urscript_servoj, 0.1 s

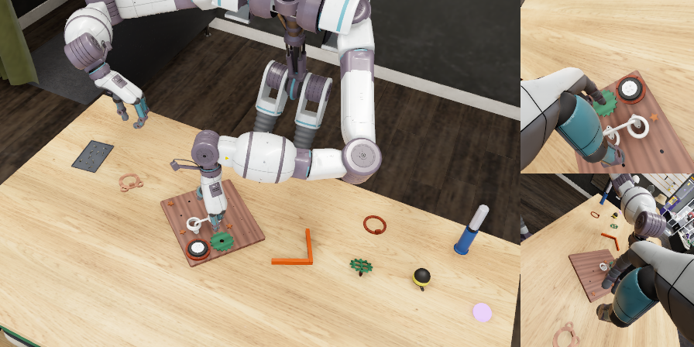R joints 64 67 -37 112 108 -82 -53, 563 -306 1064, 0 1 -100, 0 100 1, 30, tips 21 33 153, 30 83 154, 6 83 154. L joints 79 27 -75 102 51 -105 124, 645 9 867, -22 -29 -93, -51 -78 37, 63, tips 22 -3 153, 22 -118 155, 9 -54 93. Torso joints 502. Base. Camera 1550 543 2149, -64 -26 -72, -43 90 5
servoj([1.1185, 1.1734, -0.6503, 1.9573, 1.8845, -1.4253, -0.9229]) # right
rq_move(191) # right
set_thumb([0.021, 0.033, 0.153]) # right
set_index([0.030, 0.083, 0.154]) # right
set_middle([0.006, 0.083, 0.154]) # right
servoj([1.3778, 0.4716, -1.3057, 1.7773, 0.8886, -1.8351, 2.1563]) # left
rq_move(120) # left
set_thumb([0.022, -0.003, 0.153]) # left
set_index([0.022, -0.118, 0.155]) # left
set_middle([0.009, -0.054, 0.093]) # left
set_torso([0.502])
set_base([0.000, 0.000, 0.0000])

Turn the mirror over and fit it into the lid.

servoj([1.1274, 1.1763, -0.6613, 1.9581, 1.8867, -1.4211, -0.9225]) # right
set_thumb([0.021, 0.032, 0.153]) # right
servoj([1.4559, 0.5357, -1.3567, 1.7790, 0.9689, -1.8172, 2.1678]) # left
rq_move(146) # left
set_thumb([0.021, -0.010, 0.153]) # left
set_index([0.021, -0.108, 0.155]) # left
set_middle([0.008, -0.055, 0.093]) # left
set_base([0.000, 0.000, 0.0001])
